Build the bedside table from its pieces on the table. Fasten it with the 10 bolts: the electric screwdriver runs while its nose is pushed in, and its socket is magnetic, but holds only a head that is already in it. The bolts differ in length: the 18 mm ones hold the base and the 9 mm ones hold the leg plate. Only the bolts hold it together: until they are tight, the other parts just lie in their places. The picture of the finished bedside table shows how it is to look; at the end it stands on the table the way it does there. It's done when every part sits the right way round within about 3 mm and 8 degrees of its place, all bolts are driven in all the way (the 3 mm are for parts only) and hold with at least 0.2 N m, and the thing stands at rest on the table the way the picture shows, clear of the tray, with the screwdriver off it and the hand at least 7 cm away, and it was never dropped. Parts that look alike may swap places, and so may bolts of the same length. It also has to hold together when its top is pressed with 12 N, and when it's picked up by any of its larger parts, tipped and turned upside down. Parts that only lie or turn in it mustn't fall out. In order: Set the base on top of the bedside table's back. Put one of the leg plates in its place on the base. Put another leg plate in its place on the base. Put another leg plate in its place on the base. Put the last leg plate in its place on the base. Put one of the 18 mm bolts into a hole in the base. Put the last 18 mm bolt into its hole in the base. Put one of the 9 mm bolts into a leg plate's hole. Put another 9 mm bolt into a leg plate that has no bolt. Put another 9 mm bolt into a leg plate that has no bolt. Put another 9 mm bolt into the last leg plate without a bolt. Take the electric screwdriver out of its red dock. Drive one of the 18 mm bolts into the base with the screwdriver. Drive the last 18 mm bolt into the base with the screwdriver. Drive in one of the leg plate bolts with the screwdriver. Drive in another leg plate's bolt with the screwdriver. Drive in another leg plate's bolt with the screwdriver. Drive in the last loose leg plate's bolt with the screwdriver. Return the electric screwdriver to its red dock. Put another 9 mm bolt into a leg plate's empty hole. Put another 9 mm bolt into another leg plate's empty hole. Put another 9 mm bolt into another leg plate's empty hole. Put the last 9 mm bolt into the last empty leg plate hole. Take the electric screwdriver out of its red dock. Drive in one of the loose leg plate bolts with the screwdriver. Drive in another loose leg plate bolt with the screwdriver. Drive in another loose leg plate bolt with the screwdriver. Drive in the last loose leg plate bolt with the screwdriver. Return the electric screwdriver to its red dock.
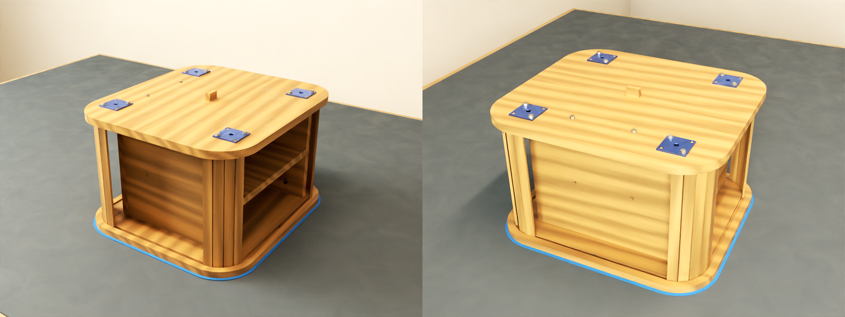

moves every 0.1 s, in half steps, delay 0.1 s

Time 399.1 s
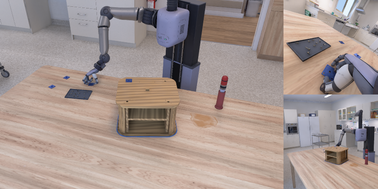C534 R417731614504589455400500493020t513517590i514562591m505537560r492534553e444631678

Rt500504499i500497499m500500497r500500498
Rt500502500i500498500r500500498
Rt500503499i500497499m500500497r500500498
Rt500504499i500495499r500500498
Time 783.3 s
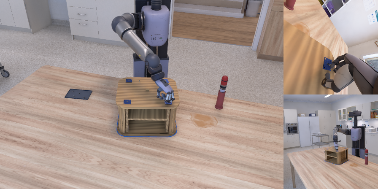C534 R527683503484598490582508444010t515523590i515556591m506537562r492534555e473615576

R506498510
R506500510i499500501
R506500510
R506500508
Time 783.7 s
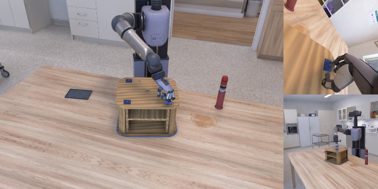C534 R528683504484598490582508444010t515523590i514556592m506537562r492534555e473614577

R506496508
R504494507
R505492505i500500499
R500490500
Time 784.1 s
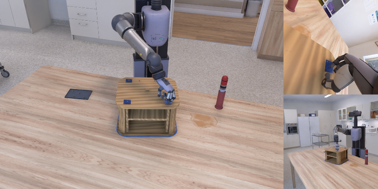C534 R528683505484598490582508444010t515523590i514556592m506537562r492534555e473613577

R494488490
R488490482
R484492477
R485494479
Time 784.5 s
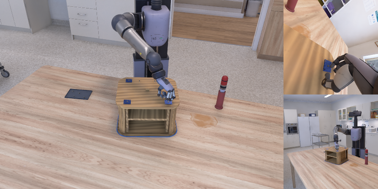C534 R527682503484598490582508444010t515523590i514556591m506537562r492534555e473614576

R490494485
R494496492
hold
R500498500
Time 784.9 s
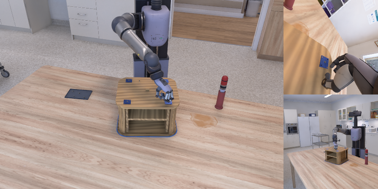C534 R525681500484598490582508444010t515523590i514556591m506537562r492534555e473616576

hold
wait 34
R501492502
R501484502
R501466502
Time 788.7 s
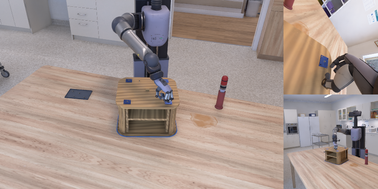C534 R525681500484598490582508444010t515523590i514556591m506537562r492534555e473615576

R502446501
R502436501
R502440501
R504454501e495488503
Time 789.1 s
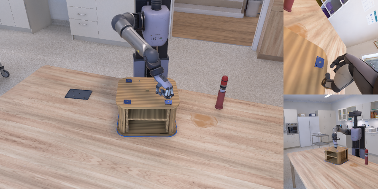C534 R525672500484598490582508444010t515523590i514556591m506537562r492534555e473612577

hold
hold
R499496502
hold
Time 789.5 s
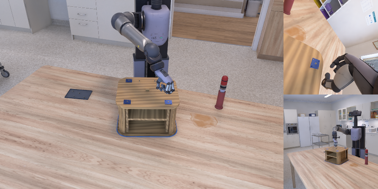C534 R525669500484598490582508444010t515523590i514556591m506537562r492534555e472611577

hold
hold
hold
B499503500
B496510500
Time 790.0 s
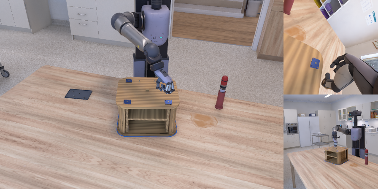C534 R525669500484598490582508444010t515523590i514556591m506537562r492534555e472611577

B492520500
B487530500
B483539500
B481547500
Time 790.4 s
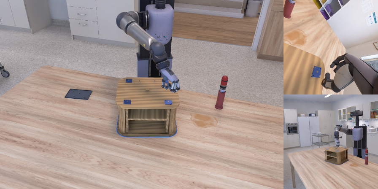C534 R537669506484598490582508444010t515523590i514556591m506537562r492534555e484611584

B478553500
B476558500
B475561500
B474563500
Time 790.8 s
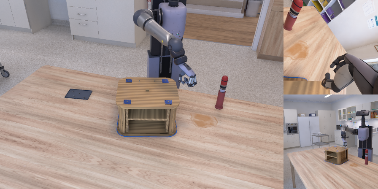C534 R560669519484598490582508444010t515523590i514556591m506537562r492534555e507611596

B474563500
B474561500
B476557500
B478552501
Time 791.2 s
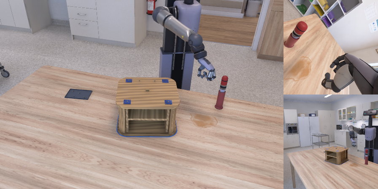C534 R585669533484598490582508444010t515523590i514556591m506537562r492534555e531611610

B481546500
B484538500
B488529500
B492520500
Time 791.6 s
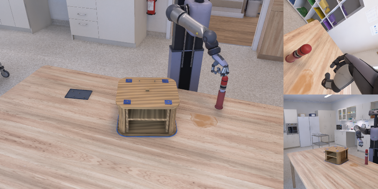C534 R601669542483598490582508444010t515523590i514556591m506537562r492534555e547611619

B496510500
hold
hold
hold
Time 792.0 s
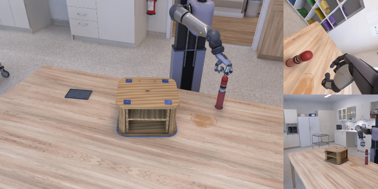C534 R603669543484598490582508444010t515523590i514556591m506537562r492534555e550611620

hold
hold
hold
hold
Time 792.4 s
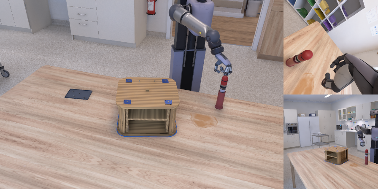C534 R603669543484598490582508444010t515523590i514556591m506537562r492534555e550611620

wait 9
R503498505498498499500
R504500507496494501500
R506502514487486501500
R512506524479474502500
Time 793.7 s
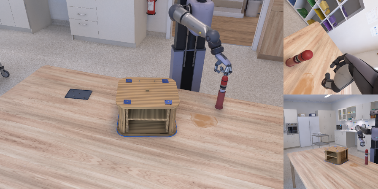C534 R603669543484598488583507445010t515523590i514556591m506537562r492534555e549611621

R515510535470464504500
R519512543462454504500
R523514550455446504500
R525516553453442505500
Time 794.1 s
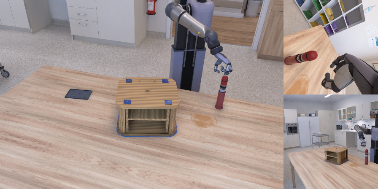C534 R605671547486594469592501462010t515523590i514556591m506537562r492534555e542609623

R525516553451440505500
R522516554451440505500
R521514552453442504500
R518514549457448505500
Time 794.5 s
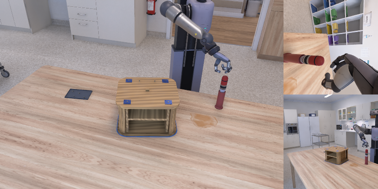C534 R609673554498582443600497493010t515523590i514556591m506537562r492534555e535609626

R516510540464456502500
R512508530472468503500
R509504521483478501500
hold
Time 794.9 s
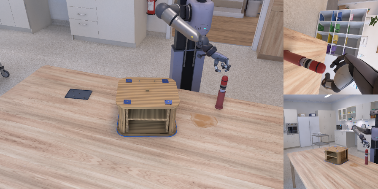C534 R612675560512570429599500517010t515523590i514556591m506537562r492534555e530613627

hold
R503500503
hold
hold
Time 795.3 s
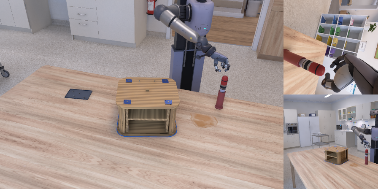C534 R612675560515568428598500520010t515523590i514556591m506537562r492534555e529614627

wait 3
Rt500500501i500500501
Rt500497505i499504506m499500505r500499501
Rt500488512i500515513m499503520r500498513
Rt499477514i501526513m498522537r499510535
Rt500470508i504527506m498542536r497542545
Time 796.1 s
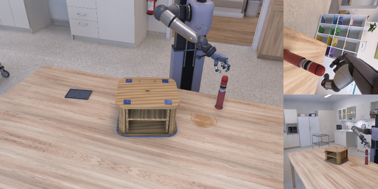C534 R612675560515568428598500520030t515513601i514571604m505539582r492532569e529614627

Rt499478502i504516500m498550523r498556533
Rt498488499i503508498m500531507r499547513
Rt498495499m501518500r500520500
Rr500509499
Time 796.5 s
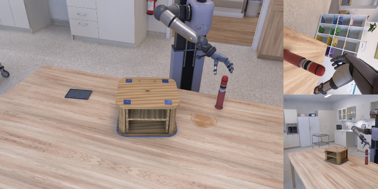C534 R612675560515568428598500520081t513491604i518588604m503584605r489585603e529614627

Rr500504499
hold
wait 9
R502500501
R505504497
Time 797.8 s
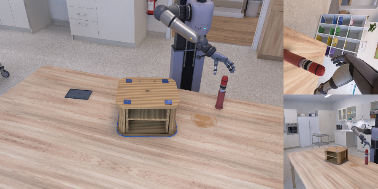C534 R612675560515568428598500520081t512490603i518589604m504590605r489590602e529614627

R507510491
R510522480
R511532470
R512544464
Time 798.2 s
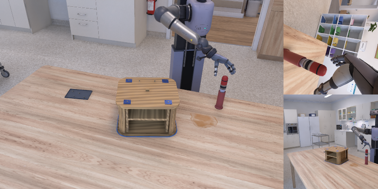C534 R613678558515568428598500520081t512490603i518589604m504590605r489590602e530618625

R513548460
R513548462
R510542465
R508532471
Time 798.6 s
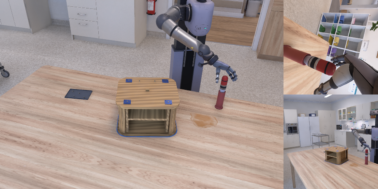C534 R615685551515568429598500520081t512490603i518589604m504590605r489590602e533628622

R506524479
R506518485
R505512489
R506506493
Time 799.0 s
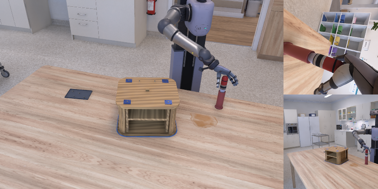C534 R616689548515568428598500521081t512490603i518589604m504590605r489590602e535633621

hold
R502500501
Rt500506501i500489501m500492500r500493500
Rt500511501i500484501m500487500r500487500
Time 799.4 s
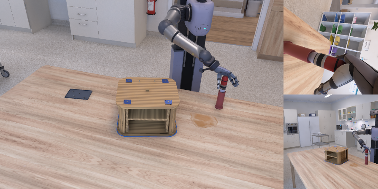C534 R616689548515568428598500520081t513491604i518587605m504588605r489589602e536634621

Rt500513501i500485501m500487501r500488500
Rt500513500i500488500m500487500r500488500
Rt500511500i500494500m500490500r500490500
Rt500505500i500496500m500495500r500495500
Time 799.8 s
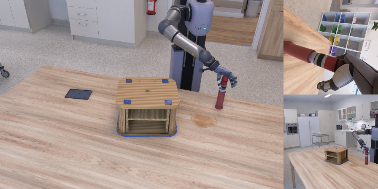C534 R616689548515568428598500520052t513506605i518569605m504572605r489573602e536634621

Rt500502500m499500500r500496500
Rt501513499i500492500m500497500
Rt502525496i500485498m500493499r500498500
Rt502531493i500483497m500490499
Rt502524493i499484496m500489498r500489500
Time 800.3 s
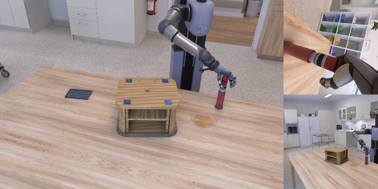C534 R616689548515568428598500520026t514524603i518559605m504566605r490569602e536634621

Rt503526487i499481494m500485497r500486500
Rt502520489i499483494m500486497r500486500
Rt502516491i500485494m500489497r500490500
Rt502515491i500483493m500492498r500493500
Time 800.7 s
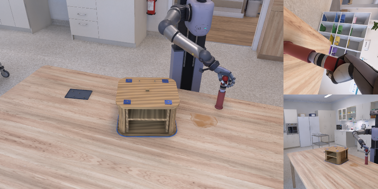C534 R616689548515568428598500520000t514543597i516548603m503550602r489555602e536634621

Rt503516490i500482492m500495499r500494500
Rt503518489i497481492m500495500r500494500
Rt504519488m500496500
Rt505520487i498480491m501495499r500496500
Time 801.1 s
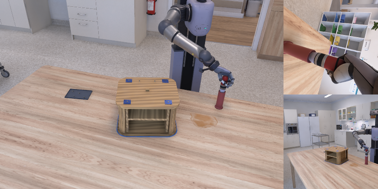C534 R616690547515568428598500520000t513543598i518546603m503544601r489548602e536634621

Rt505522486i498480490m501495498r500497500
Rt505522485i498479490r500497500
Ri498479489m500495498
Rt506523484i499478489r500498500
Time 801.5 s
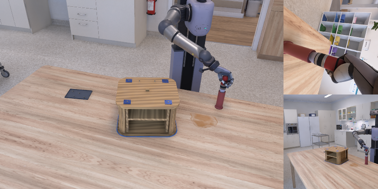C534 R616690547515568428598500520000t513543598i517546604m504543602r489544602e536634621

Rm500495498
Rt506524484m500495498
Ri499478488r500499500
hold
Rt507525483i499477488m500495497
R503490503r500499500
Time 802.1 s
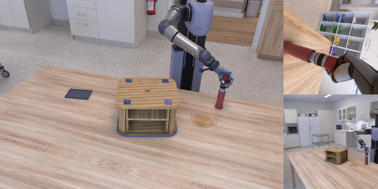C534 R616690547515568428598500520000t513543599i517545604m503542602r489542602e536634621

R503482503
R503466503t507525482
R501450502
R501432504i499476487
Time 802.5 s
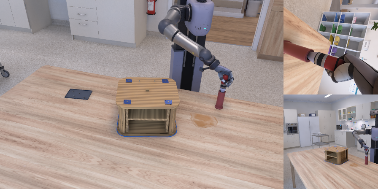C534 R616686547515568428598500521000t513543599i517546605m503540601r489541602e535632621

R501418504
R501402502t508525482e490456507
R503392503
R501390502
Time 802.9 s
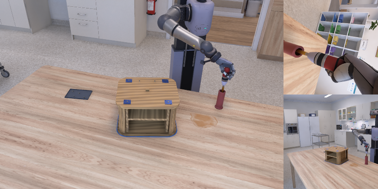C534 R616672547515568428598500520000t513543599i517546605m503540601r489541602e534625622

R501394502m501497499
R501412502
R503434503
R503458503
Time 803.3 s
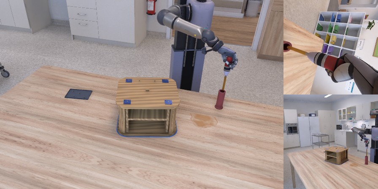C534 R616658547515568428598500520000t513543599i517546605m503540601r489541602e534618623

Rm501497498
hold
hold
hold
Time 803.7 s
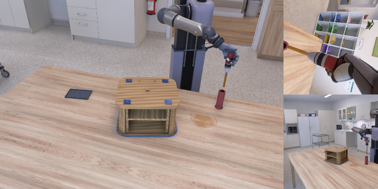C534 R616656547515568428598500520000t514543599i517546605m505539601r489541602e534617623

hold
Rt508526481
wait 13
Rt508526481
hold
hold
Ri499475487
hold
hold
hold
hold
hold
Rt509526481
hold
hold
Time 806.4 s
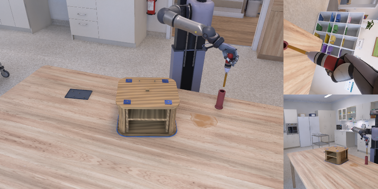C534 R616656547515568428598500520000t515543599i517546605m505539601r489541602e534617623

hold
Ri499474486
hold
R501492504
R503486505
R503478505
R503472505
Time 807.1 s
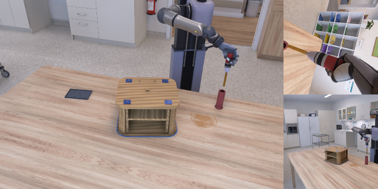C534 R616655547515568428598500520000t515543599i517546605m505539601r489541602e534617624

R501468502
R501468502
R499462502
R501450502
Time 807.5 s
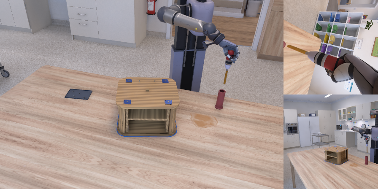C534 R616649547515568428598500520000t515543599i517546605m505539601r489541602e534615624

R497442503e500484506
R486438504500504500500
R462446502499508502500
R428462498499514502500
